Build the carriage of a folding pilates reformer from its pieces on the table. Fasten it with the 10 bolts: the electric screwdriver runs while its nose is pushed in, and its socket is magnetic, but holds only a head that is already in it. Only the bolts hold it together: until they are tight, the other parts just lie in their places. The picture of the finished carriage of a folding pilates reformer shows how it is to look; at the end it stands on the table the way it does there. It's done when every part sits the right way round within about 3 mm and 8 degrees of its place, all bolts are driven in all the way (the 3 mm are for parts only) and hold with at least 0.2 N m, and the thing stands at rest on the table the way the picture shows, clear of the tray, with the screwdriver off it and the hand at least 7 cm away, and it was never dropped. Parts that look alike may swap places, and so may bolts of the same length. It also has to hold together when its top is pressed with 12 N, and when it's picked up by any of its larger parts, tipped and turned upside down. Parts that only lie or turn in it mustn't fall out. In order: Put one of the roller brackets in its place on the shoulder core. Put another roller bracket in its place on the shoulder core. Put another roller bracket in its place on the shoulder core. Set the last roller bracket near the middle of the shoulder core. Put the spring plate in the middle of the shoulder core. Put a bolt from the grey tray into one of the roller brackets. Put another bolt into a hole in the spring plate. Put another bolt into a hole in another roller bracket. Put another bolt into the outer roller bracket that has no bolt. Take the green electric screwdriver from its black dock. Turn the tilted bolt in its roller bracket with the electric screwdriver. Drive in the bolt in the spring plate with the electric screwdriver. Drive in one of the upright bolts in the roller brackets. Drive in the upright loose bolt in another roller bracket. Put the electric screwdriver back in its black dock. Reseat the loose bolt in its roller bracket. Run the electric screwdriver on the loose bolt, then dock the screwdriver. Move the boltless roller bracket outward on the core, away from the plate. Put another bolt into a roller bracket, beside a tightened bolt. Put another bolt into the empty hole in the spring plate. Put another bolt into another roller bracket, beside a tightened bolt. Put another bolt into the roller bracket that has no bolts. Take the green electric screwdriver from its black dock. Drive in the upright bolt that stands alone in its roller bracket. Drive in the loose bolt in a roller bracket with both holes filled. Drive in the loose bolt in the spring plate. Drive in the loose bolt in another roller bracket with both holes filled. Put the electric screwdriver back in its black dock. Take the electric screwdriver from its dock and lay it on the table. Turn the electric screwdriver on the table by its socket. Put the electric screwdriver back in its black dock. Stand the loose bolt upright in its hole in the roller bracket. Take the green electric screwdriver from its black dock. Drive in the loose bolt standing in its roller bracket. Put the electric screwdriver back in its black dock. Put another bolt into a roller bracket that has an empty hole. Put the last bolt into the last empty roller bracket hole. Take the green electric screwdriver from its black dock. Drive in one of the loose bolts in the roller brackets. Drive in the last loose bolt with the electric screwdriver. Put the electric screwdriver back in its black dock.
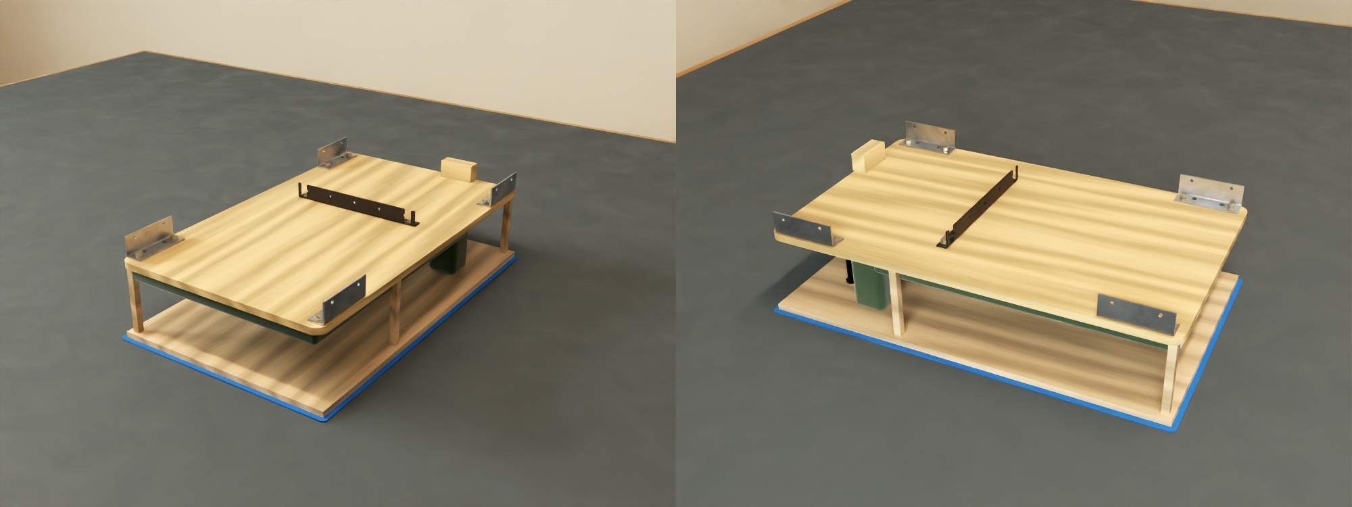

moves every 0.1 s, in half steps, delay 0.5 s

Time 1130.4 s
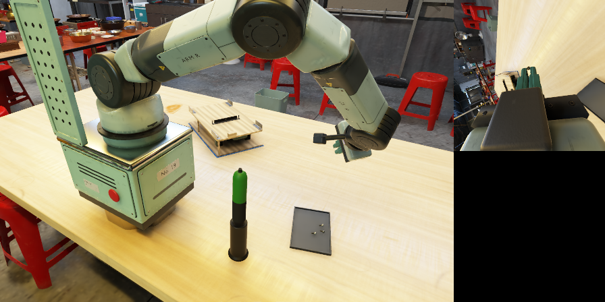C531 R577605425505566575526571435006e516512363

R508486530494474478500
R503486537496474480500
R496490544496472480500
R487494552494470478500
